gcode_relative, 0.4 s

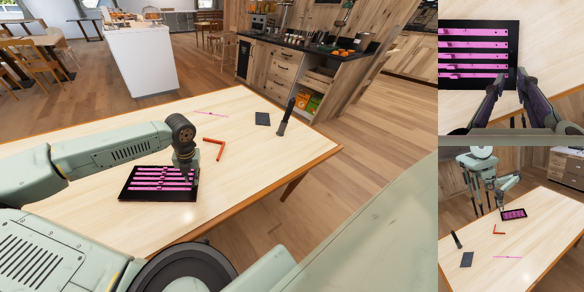R 555 -105 79, 0 0 -100, -50 -86 0, 24. Base. Head -30 45. Camera 226 -41 576, 61 -35 -71, -50 -87 0

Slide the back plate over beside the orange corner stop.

G91 G1 X0.1 Y2.1 Z-16.7
